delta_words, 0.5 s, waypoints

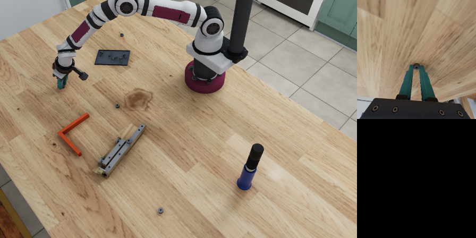R -489 923 869, -39 90 19, -44 0 -90, 16. Camera 940, 0 80 60, 100 0 0

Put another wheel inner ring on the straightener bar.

R right 17 up 31 near 19 close 7
